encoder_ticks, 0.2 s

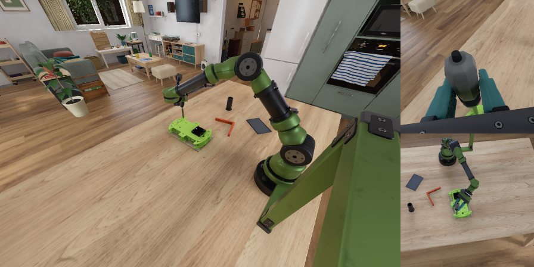R joints -5 41 18 82 -105 77 -90, 594 -6 192, 55 -68 -49, -78 -63 1, 36. Camera 37 439 553, 50 -54 -67, -73 -68 0
1996,2510,2257,2986,856,2925,1028,36

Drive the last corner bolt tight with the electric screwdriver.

1997,2512,2256,2985,855,2923,1029,0
